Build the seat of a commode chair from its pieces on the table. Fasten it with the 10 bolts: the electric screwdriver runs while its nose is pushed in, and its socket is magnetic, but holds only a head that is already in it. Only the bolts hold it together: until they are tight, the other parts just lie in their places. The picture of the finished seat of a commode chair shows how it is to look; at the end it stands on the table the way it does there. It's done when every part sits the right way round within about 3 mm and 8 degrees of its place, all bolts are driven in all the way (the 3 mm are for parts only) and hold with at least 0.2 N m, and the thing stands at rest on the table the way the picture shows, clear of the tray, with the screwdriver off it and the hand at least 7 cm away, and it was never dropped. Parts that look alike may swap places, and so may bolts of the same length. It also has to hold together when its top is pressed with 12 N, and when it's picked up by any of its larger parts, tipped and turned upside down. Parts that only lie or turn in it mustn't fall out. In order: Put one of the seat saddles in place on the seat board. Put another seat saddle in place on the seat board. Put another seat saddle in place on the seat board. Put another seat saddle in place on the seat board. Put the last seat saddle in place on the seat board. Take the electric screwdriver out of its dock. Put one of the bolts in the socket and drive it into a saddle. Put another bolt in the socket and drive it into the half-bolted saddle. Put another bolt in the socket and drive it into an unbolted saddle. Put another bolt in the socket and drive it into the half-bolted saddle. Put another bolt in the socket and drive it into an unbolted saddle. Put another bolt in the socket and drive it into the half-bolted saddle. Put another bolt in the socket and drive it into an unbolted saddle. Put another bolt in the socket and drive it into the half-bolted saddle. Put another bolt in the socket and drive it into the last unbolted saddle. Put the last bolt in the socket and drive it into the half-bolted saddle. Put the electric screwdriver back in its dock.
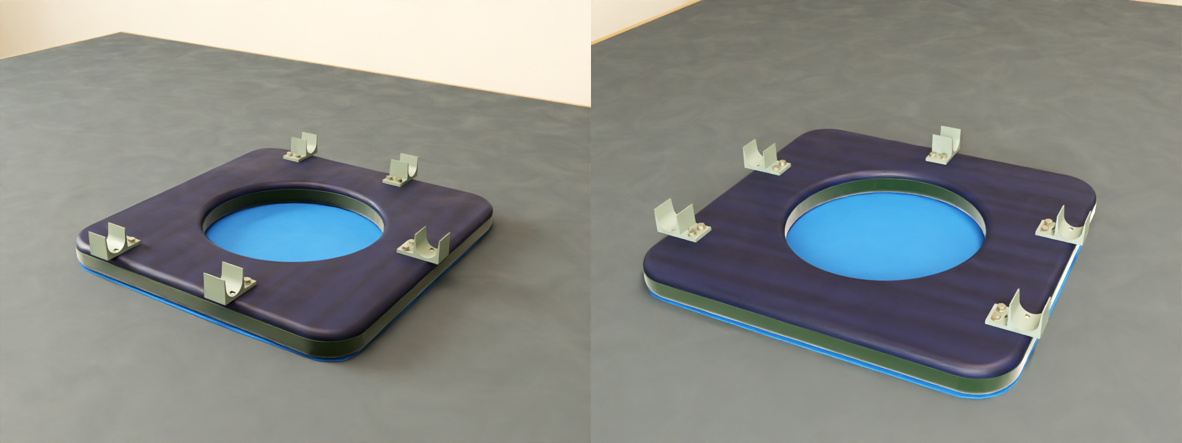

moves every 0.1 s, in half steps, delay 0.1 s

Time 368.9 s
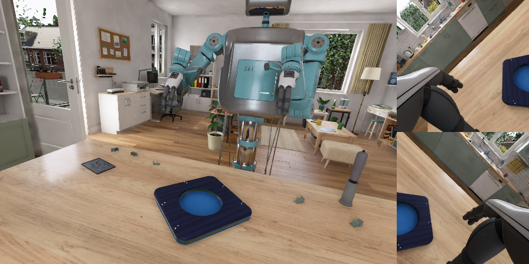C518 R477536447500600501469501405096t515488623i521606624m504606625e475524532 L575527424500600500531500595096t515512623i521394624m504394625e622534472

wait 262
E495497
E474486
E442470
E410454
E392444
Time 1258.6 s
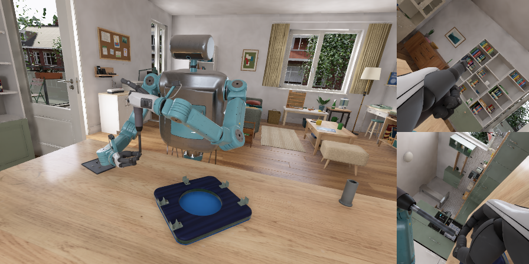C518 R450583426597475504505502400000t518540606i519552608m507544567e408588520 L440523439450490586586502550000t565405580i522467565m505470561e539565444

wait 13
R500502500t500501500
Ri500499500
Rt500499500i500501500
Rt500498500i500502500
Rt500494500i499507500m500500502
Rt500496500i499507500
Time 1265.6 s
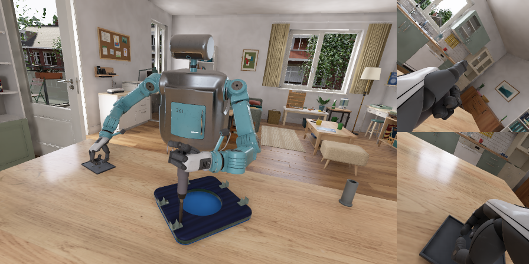C518 R387618467521596483445497417000t518536606i518559608m506543574e379562568 L479556378405492531531504595000t565405580i522467565m505470561e561574451

hold
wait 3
L499500503
L500500504
L502502504
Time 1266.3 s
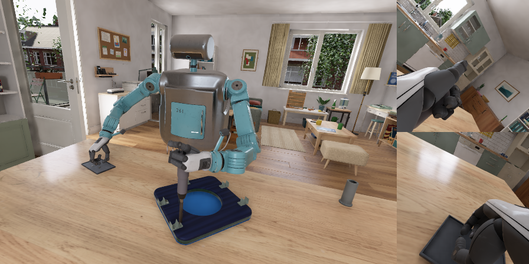C518 R387618467521596483445497417000t518536606i518559608m506543574e379562568 L479556379405492531531504595000t565405580i522467565m505470561e561574452

L501502502
L501504502
L500504500
L502504499
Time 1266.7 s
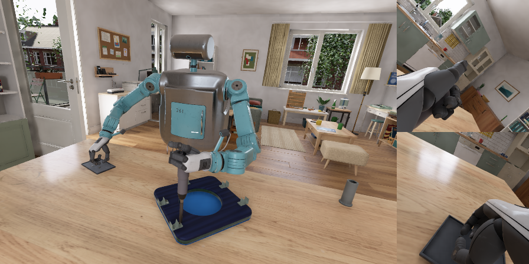C518 R387618467521596483445497417000t518536606i518559608m506543574e379562568 L479557379405492531531504595000t565405580i522467565m505470561e561575452

L502502499
L499504498
L499504498
L499502498
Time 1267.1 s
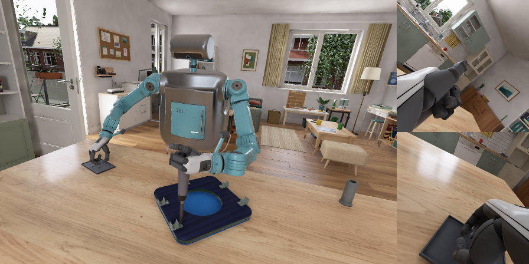C518 R387618467521596483445497417000t518536606i518559608m506543574e379562568 L479558379405492531531504595000t565405580i522467565m505470561e560575452

L500502500
L501504502
L501506502
L500504500
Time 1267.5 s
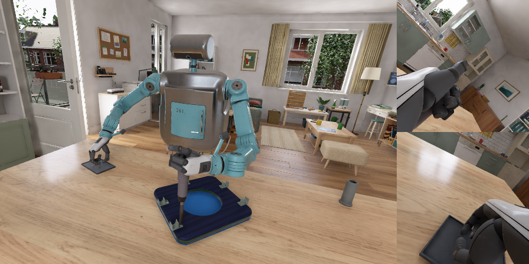C518 R387618467521596483445497417000t518536606i518559608m506543574e379562568 L480559379405492531531504595000t565405580i522467565m505470561e560575452

L500504500
hold
L500498500
hold
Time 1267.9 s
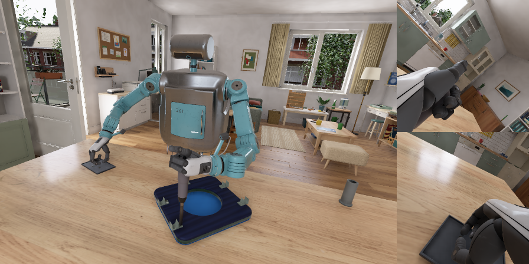C518 R387618467521596483445497417000t518536606i518559608m506543574e379562568 L480559379405493531531504595000t565405580i522467565m505470561e560575452

hold
hold
hold
hold
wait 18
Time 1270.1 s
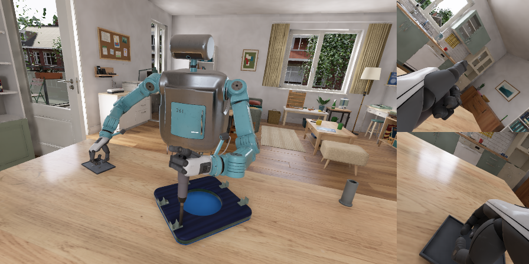C518 R387618467521596483445497417000t518536606i518559608m506543574e379562568 L480559379405492531531504595000t565405580i522467565m505470561e560575452

hold
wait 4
L500504500
L500510500
L500518500
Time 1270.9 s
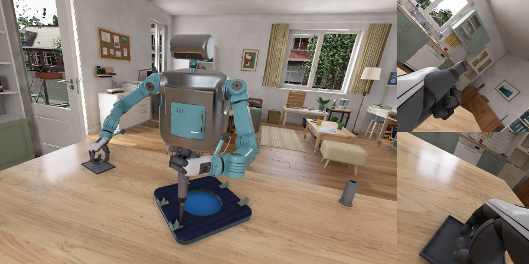C518 R387618467521596483445497417000t518536606i518559608m506543574e379562568 L480559379405492531531505595000t565405580i522467565m505470561e560575452

L500520500
hold
hold
L500514500
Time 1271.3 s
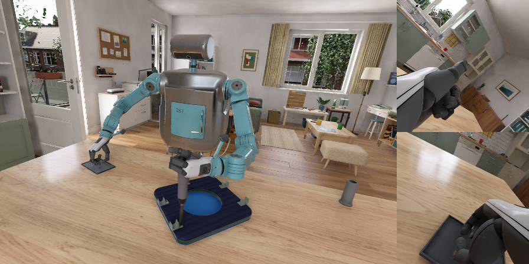C518 R387618467521596483445497417000t518536606i518559608m506543574e379562568 L479560379405493531531505595000t565405580i522467565m505470561e560575452

hold
hold
hold
L500514500
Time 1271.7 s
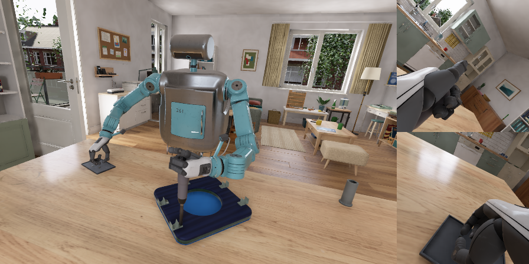C518 R387618467521596483445497417000t518536606i518559608m506543574e379562568 L479561379405494531531505595000t565405580i522467565m505470561e560575452

hold
hold
hold
L502514499
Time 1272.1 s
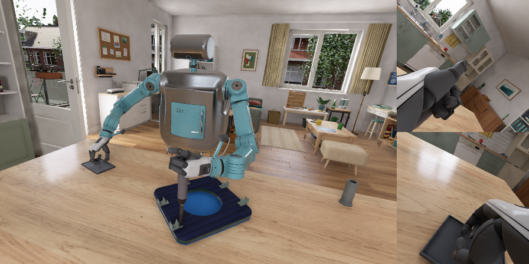C518 R387618467521596483445497417000t518536606i518559608m506543574e379562568 L479561379405494531531505595000t565405580i522467565m505470561e560575452

hold
L500514500
hold
L500514500
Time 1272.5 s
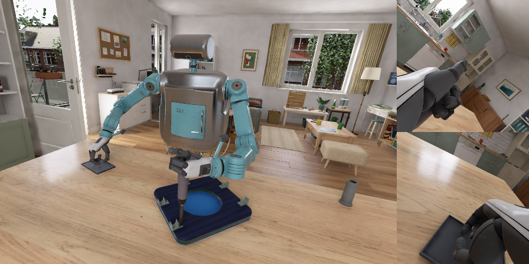C518 R387618467521596483445497417000t518536606i518559608m506543574e379562568 L479561379405494531531505595000t565405580i522467565m505470561e560575452

hold
hold
L500514500
hold
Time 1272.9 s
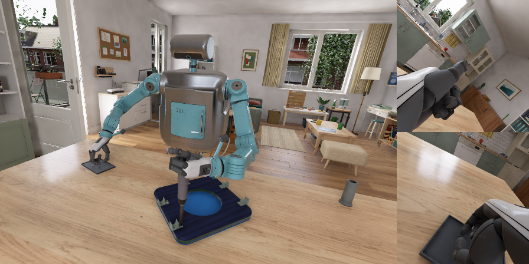C518 R387618467521596483445497417000t518536606i518559608m506543574e379562568 L479561379405494531531505595000t565405580i522467565m505470561e560575452

hold
L500514500
hold
L502514499
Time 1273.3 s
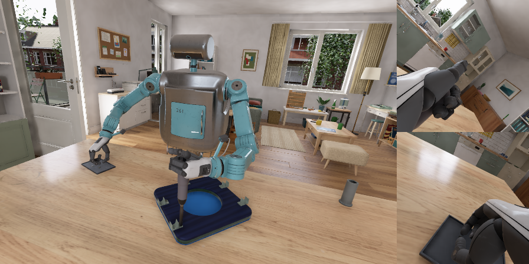C518 R387618467521596483445497417000t518536606i518559608m506543574e379562568 L479561379405494531531505595000t565405580i522467565m505470561e559576452

hold
L500514500
L500514500
hold
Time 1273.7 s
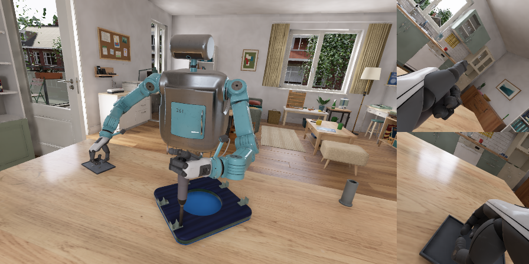C518 R387618467521596483445497417000t518536606i518559608m506543574e379562568 L479561379405494531531505595000t565405580i522467565m505470561e559576452

hold
L502516499
hold
L500514500
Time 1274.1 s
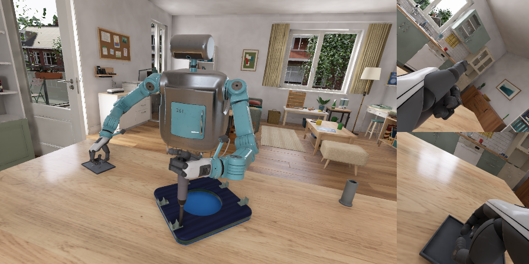C518 R387618467521596483445497417000t518536606i518559608m506543574e379562568 L479562379405494531530505595000t565405580i522467565m505470563e559576453

hold
hold
hold
hold
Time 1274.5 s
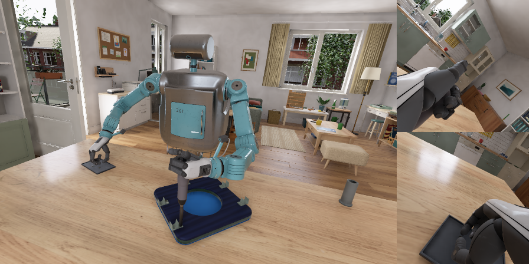C518 R387618467521596483445497417000t518536606i518559608m506543574e379562568 L479562379405494531531505595000t565405580i522467565m505470562e559576452

Le428528525
hold
hold
hold
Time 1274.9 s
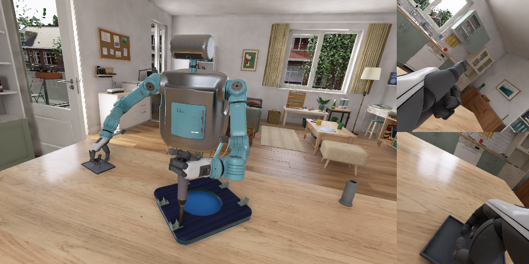C518 R387618467521596483445497417000t518536606i518559608m506543574e379562568 L479562379405494531531505595000t565405580i522467565m505470562e551579455

hold
hold
hold
hold
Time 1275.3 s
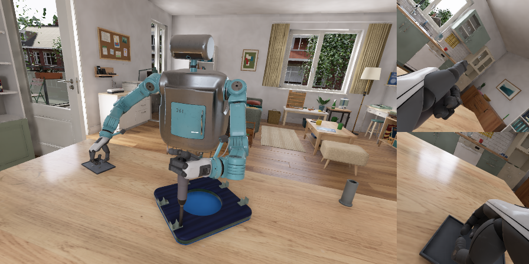C518 R387618467521596483445497417000t518536606i518559608m506543574e379562568 L479562379405494531531505595000t565405580i522467565m505470562e551579455

hold
hold
hold
hold
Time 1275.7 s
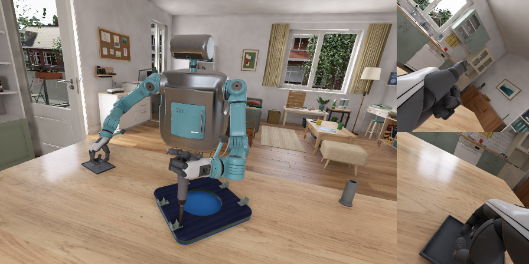C518 R387618467521596483445497417000t518536606i518559608m506543574e379562568 L479562379405494531531505595000t565405580i522467565m505470562e551579455

hold
hold
hold
hold
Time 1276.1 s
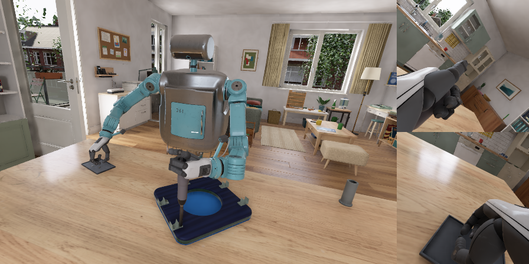C518 R387618467521596483445497417000t518536606i518559608m506543574e379562568 L479562379405494531531505595000t565405580i522467565m505470562e551579455

hold
hold
hold
hold
